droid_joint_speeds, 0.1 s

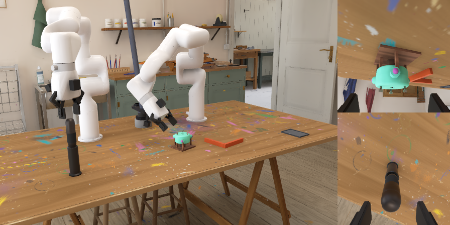R joints 5 -8 -27 121 -4 66 130, 461 -499 250, 0 1 -100, -50 87 0, 62. L joints 34 25 36 117 -62 73 -41, 379 -36 102, 59 40 -71, -55 83 1, 89. Camera 1656 -730 516, -85 46 -24, 48 88 -3

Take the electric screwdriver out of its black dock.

[0.00, 0.00, 0.00, 0.00, 0.00, 0.00, 0.00, 0.30, -0.06, 0.04, -0.12, 0.24, -0.45, -0.30, 0.10, 0.00]
